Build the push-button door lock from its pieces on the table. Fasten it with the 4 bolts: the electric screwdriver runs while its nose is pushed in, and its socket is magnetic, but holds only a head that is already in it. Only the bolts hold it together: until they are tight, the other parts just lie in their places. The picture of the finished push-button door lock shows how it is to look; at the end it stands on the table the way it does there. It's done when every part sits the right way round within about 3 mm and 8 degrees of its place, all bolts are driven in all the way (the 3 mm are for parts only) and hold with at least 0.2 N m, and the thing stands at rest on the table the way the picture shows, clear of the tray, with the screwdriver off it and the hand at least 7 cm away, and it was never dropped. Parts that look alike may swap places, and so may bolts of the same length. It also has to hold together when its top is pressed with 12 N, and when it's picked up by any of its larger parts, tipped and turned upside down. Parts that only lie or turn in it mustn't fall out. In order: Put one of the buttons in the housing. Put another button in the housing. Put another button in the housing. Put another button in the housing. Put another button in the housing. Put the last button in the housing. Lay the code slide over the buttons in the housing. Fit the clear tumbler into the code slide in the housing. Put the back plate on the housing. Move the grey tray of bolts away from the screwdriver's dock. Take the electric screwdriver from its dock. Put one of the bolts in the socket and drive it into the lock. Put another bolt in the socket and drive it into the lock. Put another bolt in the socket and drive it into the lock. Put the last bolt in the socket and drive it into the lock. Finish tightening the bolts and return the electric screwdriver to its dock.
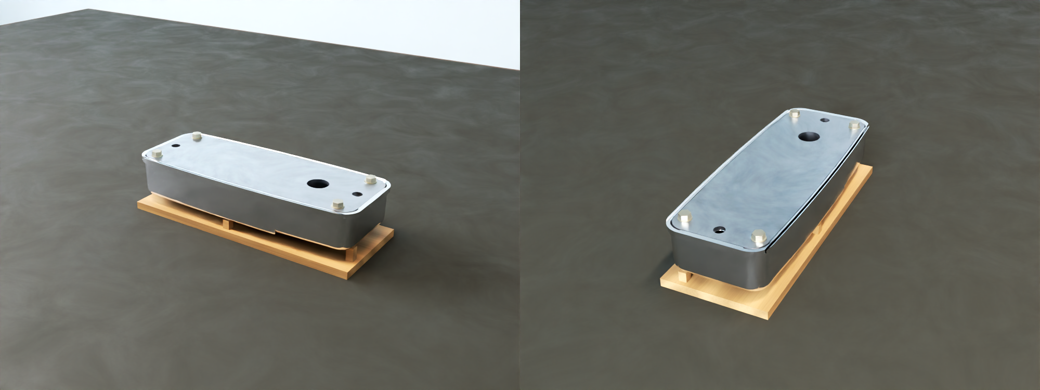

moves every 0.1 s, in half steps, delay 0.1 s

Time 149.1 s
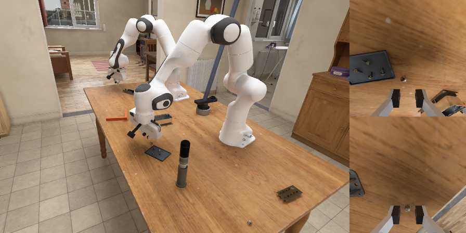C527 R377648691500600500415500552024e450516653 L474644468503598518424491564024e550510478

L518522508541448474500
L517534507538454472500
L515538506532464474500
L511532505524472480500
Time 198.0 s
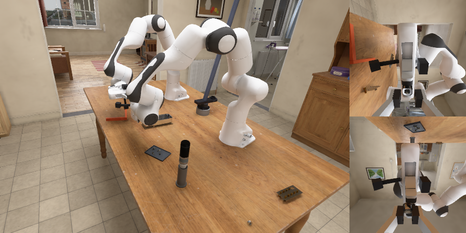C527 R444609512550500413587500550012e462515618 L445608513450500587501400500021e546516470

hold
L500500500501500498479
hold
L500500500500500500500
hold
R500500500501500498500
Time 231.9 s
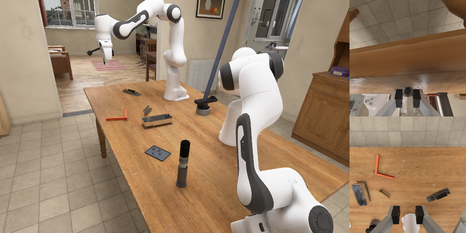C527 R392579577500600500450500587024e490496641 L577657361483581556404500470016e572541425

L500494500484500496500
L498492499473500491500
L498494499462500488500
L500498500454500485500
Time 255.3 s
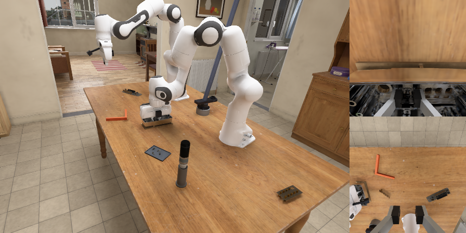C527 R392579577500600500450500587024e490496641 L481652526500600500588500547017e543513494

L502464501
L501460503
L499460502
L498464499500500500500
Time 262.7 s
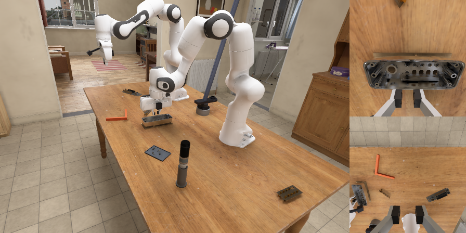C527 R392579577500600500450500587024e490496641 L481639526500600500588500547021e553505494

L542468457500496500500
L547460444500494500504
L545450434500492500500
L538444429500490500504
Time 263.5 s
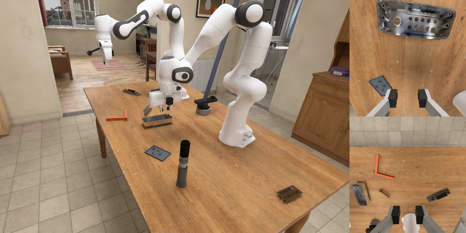C527 R392579577500600500450500587024e490496641 L495621502499600500583501555032e585495502

L508444408501486498500
L510450404501486498500
L515458402498486499500
L521464403498486499505
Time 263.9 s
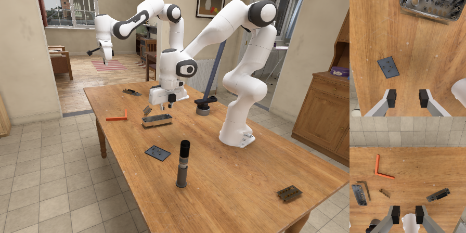C527 R392579577500600500450500587024e490496641 L498608480499600501576500565036e595494504

L526470400498486499500
L532476398498486499500
L539482401498486499500
L544486406500486500504
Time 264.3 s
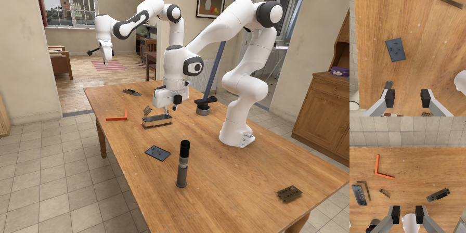C527 R392579577500600500450500587024e490496641 L504602459499600500570501572041e598494504

L549490408500486500500
L552492407498486499500
L557496409498486499500
L562498413499488497504e495500496
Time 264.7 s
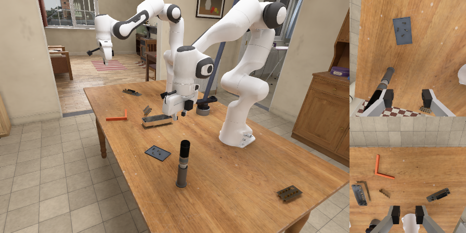C527 R392579577500600500450500587024e490496641 L515600439499600500562501578045e599494503

L569500418499486497500
L571500423498486499500
L578504428500486500500
L580508434498486499504
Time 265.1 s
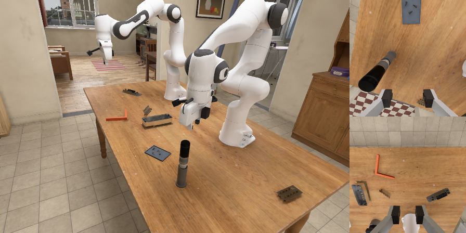C527 R392579577500600500450500587024e490496641 L529600422499600500554500584049e599494501

L584514438498486499500
L587516443498484499500
L592518450500484500500
L596520456500484500504
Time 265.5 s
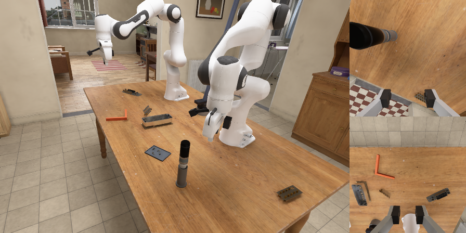C527 R392579577500600500450500587024e490496641 L545602410499600500546501589053e600494499

L598522458498482499500
L596524462499482497500
L596530468499480497500
L596534473498480499500
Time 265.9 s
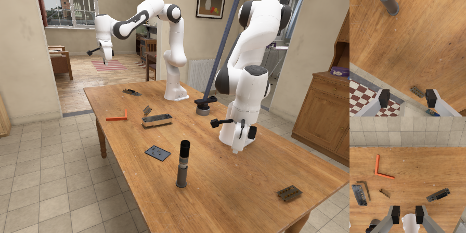C527 R392579577500600500450500587024e490496641 L566607401499600500534500594057e601494496

L595538479498478499500
L593542485501476498500
L593548491501474498500
L591552495498472499500
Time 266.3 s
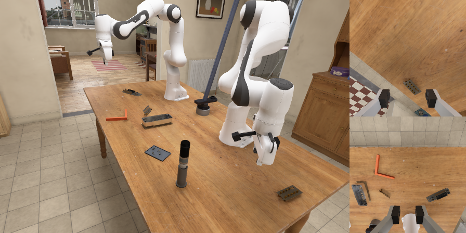C527 R392579577500600500450500587024e490496641 L589616396500600500517500599057e600494490

L591558499498470499500
L590560503500468500500
L586562506500464500500
L582564502499462497500
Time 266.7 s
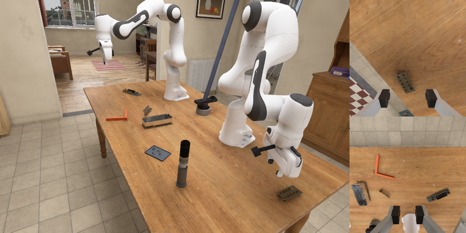C527 R392579577500600500450500587024e490496641 L608628396499600500494500600057e599495480

L579562498499460497500
L574556494499460497500
L562544491500466500500
L544534488500474500500
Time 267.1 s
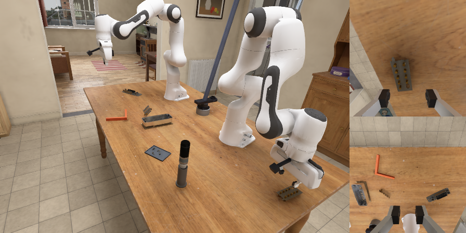C527 R392579577500600500450500587024e490496641 L625640396500600500465500594057e597500464

L524518490499484497500
L508508497
hold
hold
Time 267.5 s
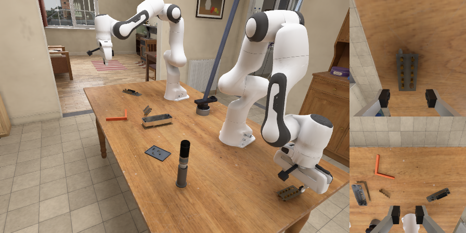C527 R392579577500600500450500587024e490496641 L630644395500600499456501590057e597503457

hold
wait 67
L500512500
L502530501
L504542502501500503500
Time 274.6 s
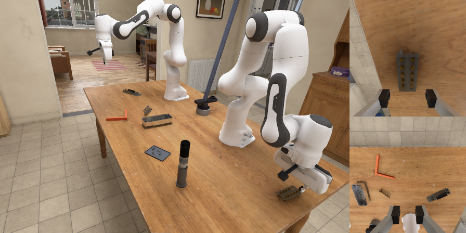C527 R392579577500600500450500587024e490496641 L629644395501600499457501590057e597504456

L502542501
L503538499500500500500
L500536500
L500526500
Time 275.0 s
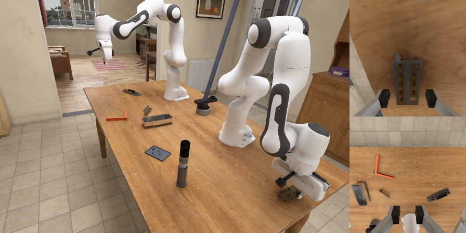C527 R392579577500600500450500587024e490496641 L630653395500600500457500590057e598509448

hold
L500500500
hold
hold
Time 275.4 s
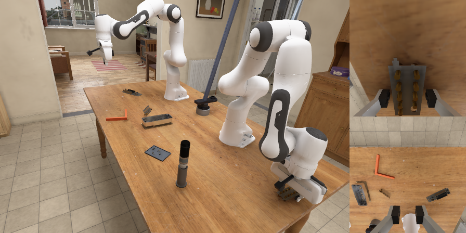C527 R392579577500600500450500587024e490496641 L630656395500600500457500590057e599511445

L501500498500500500460e516498504
L500500500500500500460
L500500500500500500460
L498500499500502500460
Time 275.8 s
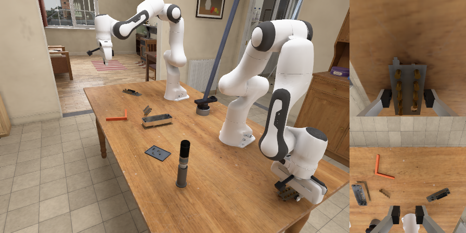C527 R393579577500600500450500587024e490496641 L630656395500600500457500590052e601511446

L500500500500500500490
L500500500500500500490
L500500500500500500490
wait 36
R500500500500500500504
R507504494492500494500 L497490501
R516510483479500489500 L497478501
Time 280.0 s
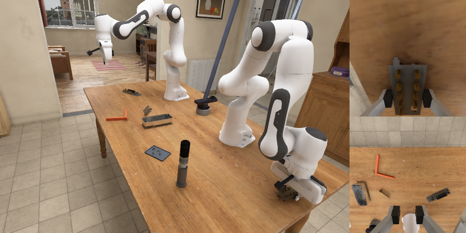C527 R392579577500600500450500587024e490496641 L630656395500600500457501590045e601511446

R528520470466500482500 L493458501
R537526457454500474503 L488440508504500502500
R545532449446500469500 L475422509505500504500
R551534441442500467504 L463412511507500505500
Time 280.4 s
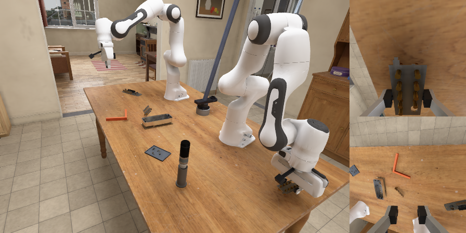C527 R399584570516595473453532582031e489496641 L628646396500600501457499590045e599505453

R556538434441500465500 L453408509509500504500
R561540432443500465503 L445412507511500505500
R563542433444500468500 L438416504510500506500
R563542431447502471504 L432420498510500506500
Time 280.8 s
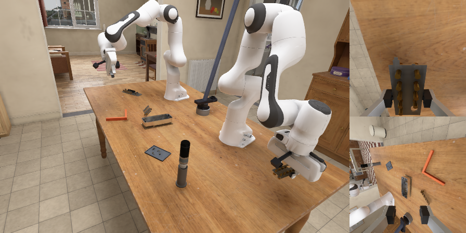C527 R411592556537569438465572560038e485497639 L617628398496600507457492590045e600497474

R563544433451502471500 L424424494508500506500
R562542435453500472500 L419430497510500506500
R560540434456500475500 L416434499510500506500
R559538431460502477500 L409440501510500506500
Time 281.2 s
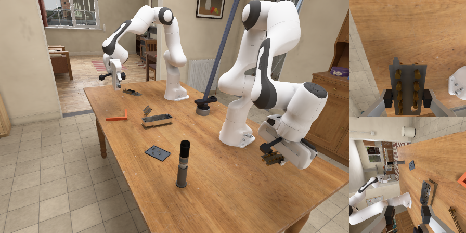C527 R424601542547535419483594530042e476501633 L601613397492599514457484589045e601494487

R560532430464500478500 L403446505508500506500
R555526430469500481505 L401450509508500506500
R549518434478500486500 L402454516510500506500
R542512442484500491497 L405456521510500506500
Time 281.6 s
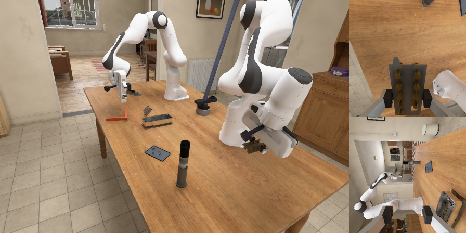C527 R436607527550507414497600506047e466509625 L581602399489597520457478587045e601494493

R527506455490502494500 L403460525508500506500
R519504469 L400462526508500508500
R511500483 L400468532510500508500
R506500492 L402470537510500506500
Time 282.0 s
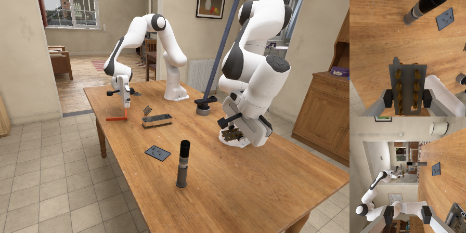C527 R442609519550500413500600500044e463513620 L560594404485595526458470586045e600494495

L405474547510500506500
L408478555508500506500
L409480557508500506500
L411480558510500506500
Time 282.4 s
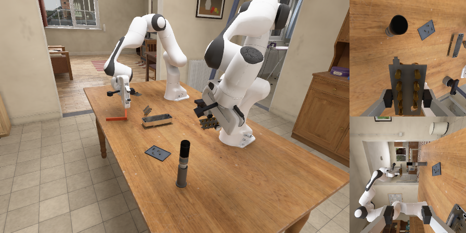C527 R442609518550500413500600500044e463514619 L543589413482593531458464584045e600494497

L416482562510500508500
L420484568510500508500
L424486574512500507500
L427488580512500507500e498500516
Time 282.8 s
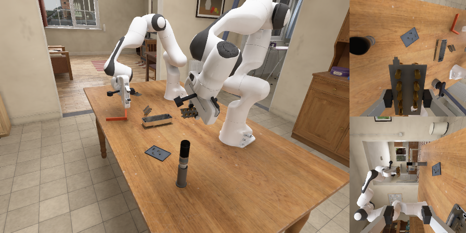C527 R442609518550500413500600500044e463513619 L523585428478590538460456580045e600494499

L431488586514500508500
L436490590514498508500
L440492592515498511500
L446494592515500511500
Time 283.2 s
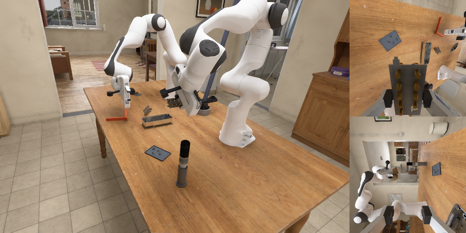C527 R442609518550500413500600500044e463513619 L509583447473584547462446575045e600494502

L450500594517500511500
L451504597519498512500
L446510592521498511500
L437512582523500512500
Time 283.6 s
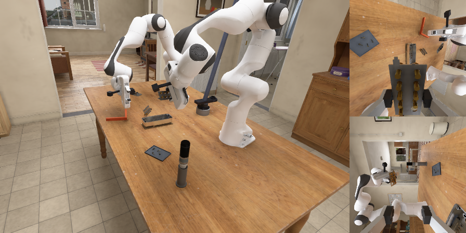C527 R442609518550500413500600500044e463513619 L499583467467576556466435568045e602494504

L428516574523500512500
L419520564522498514500
L414526560522498514500
L412530554524498514500
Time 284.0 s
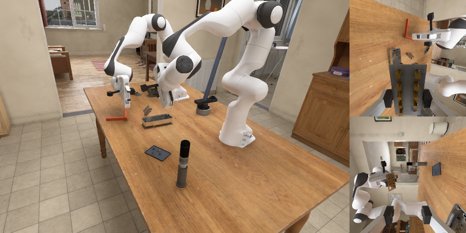C527 R442609518550500413500600500044e463513619 L483587482461563568472422556045e594494498

L413534553526498515500
L417540554528496516500
L419546555532496518500
L421548554535498519500
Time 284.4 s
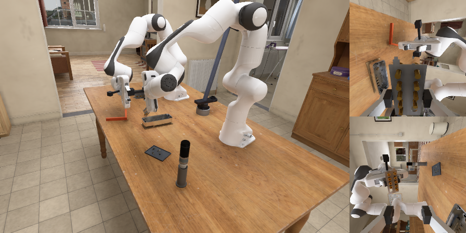C527 R442609518550500413500600500044e463513619 L465595493455544578481410540045e576496489

L426550552540498519500
L434548550542496520500
L446544547537496520500
L458534543530498517500e434556460
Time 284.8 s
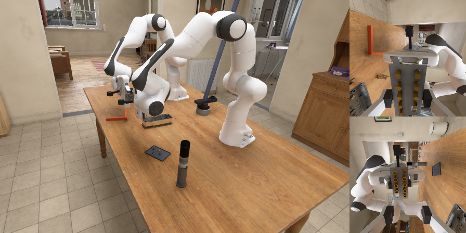C527 R442609518550500413500600500044e463513619 L450605504451515586494401513045e555506479

L470522535521498511500
L480510526
L488502519504498502500
hold
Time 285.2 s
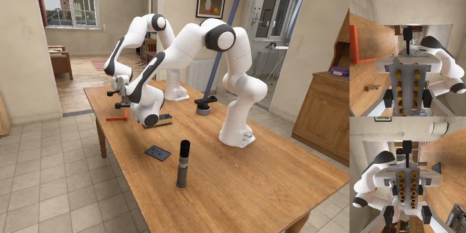C527 R442609518550500413500600500044e463513619 L445609511450501587500400501045e545515474

hold
hold
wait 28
R502500494500498500500
R505500487499498502500
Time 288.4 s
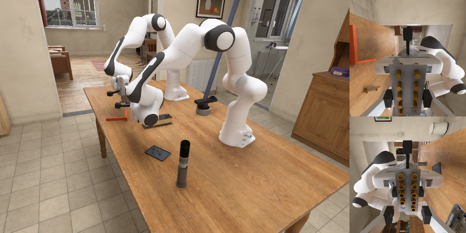C527 R442609518550500413500600500044e463513619 L444609512449500586500400500045e545515474

R510500482
R509500484499500502500
R506500485
R506500485
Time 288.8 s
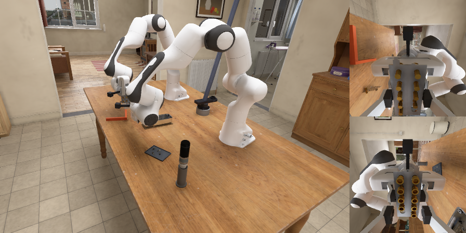C527 R443609515551500414499600500044e463514618 L444609512449500586500400500045e545515474

R506500490
R504502495
hold
hold
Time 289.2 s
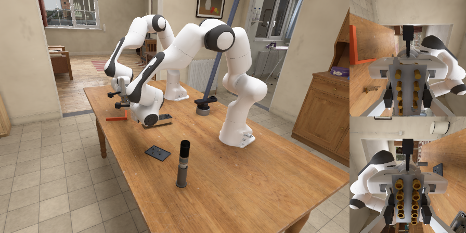C527 R445609513550500414499600500044e463515617 L444609512449500586500400500045e545515474

hold
R500500500500500500460
R500500500500500500460
R500500500500500500460
R500500500500500500460
R500500500500500500490
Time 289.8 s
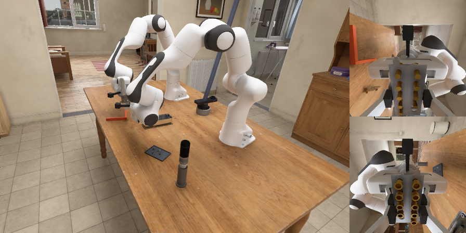C527 R445609513551500414499600500032e463515617 L444609512449500586500400501045e545515474

R500500500500500500490
R500500500500500500490
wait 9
L500500500500500500514
L500500500500500500510
hold
hold
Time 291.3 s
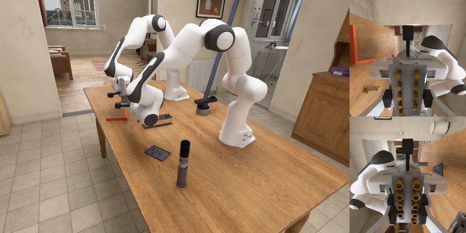C527 R445609513550500414499600500033e463515617 L444609512449500586500400501055e545515474

hold
hold
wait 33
R498500506 L502500494
R492500514 L509500484498500499500
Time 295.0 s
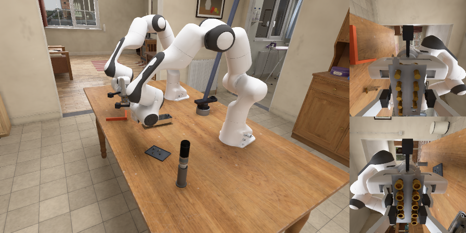C527 R445609513551500414499600500033e463515617 L444609512450500586500400501055e545515474

R488500523501498509500 L518502468490500494496
R487500527498498521500 L524504454479500487500
R489500526498496536500 L526504442466500482492
R494504526497494549500 L531504431454502474500
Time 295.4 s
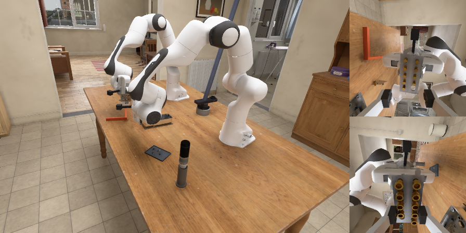C527 R442609518551505414488599499033e464513619 L449610504450512585494401511044e548512474

R504506521497492559500 L534502419446502469493
R512510518496490566500 L537504407442500467500
R518512514498486568500 L538506399442500467493
R522514514498482566500 L537504396443500470500
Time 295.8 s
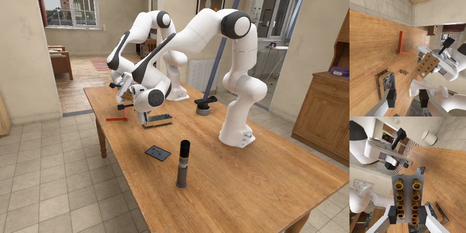C527 R443611522550525417446584493033e470508622 L456611486457554573473416547030e559504480

R529514514499478565500 L537504396445500471496
R536516513499474565500 L534502397450500470500
R539518510500472563500 L535502395450502470500
R544518508502468562500 L538502394449502472500
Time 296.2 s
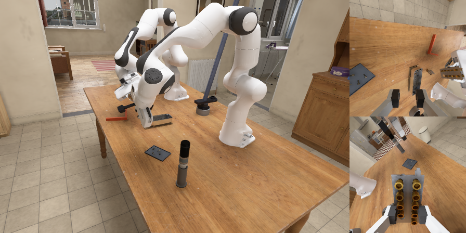C527 R450614525546548425415549479033e478504623 L464611463473584546458446573025e565501483

R547518507502466562500 L537502396451500473500
R549520507503462560500 L535504402452500474500
R548524509505460556500 L529504415456500475503
R552524506506456554500 L522502431465500479500
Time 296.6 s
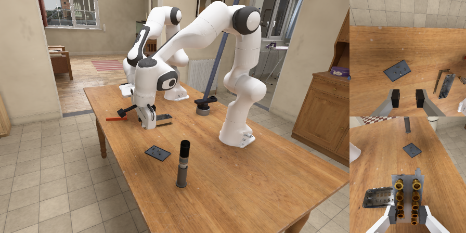C527 R459619527538567437411509456033e486501624 L472612442491599514451483586025e567500482

R552524504507454551500 L515500454476500486496
R552524504508452549500 L507500479
R550526504509450547500 L502500496
R550528504512448544500
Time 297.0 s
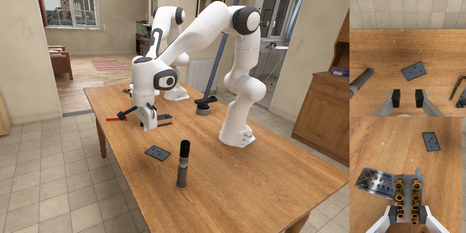C527 R470624529529583452434481427033e491500622 L474611434499600500450500587024e566501481

R547530502513446542500
R544528503512444538500
R540528504514442534500
R533526503517442533500
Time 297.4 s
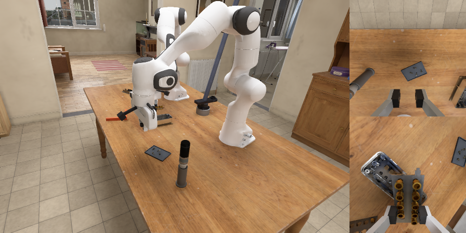C527 R479630529519594471477475406033e494501619 L475612434499600500450500587024e566501481

R528526505518440529500
R522524505520440526500
R514524504519446523500
R510526502516454518500
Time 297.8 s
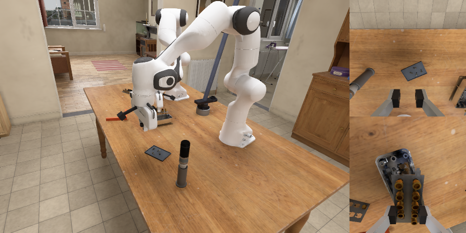C527 R485635530506599490524489404033e496503614 L475612434499600500450500587024e566501481

R507524503512464512500
R504520502508478506500
R502514501503490503500
R499506502502496501500
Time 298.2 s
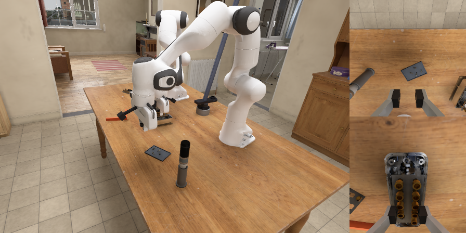C527 R486640530500600499546500411033e497506610 L475612434499600500450500587024e566501481

hold
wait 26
R500500500
R500508500
R500522500501502498500
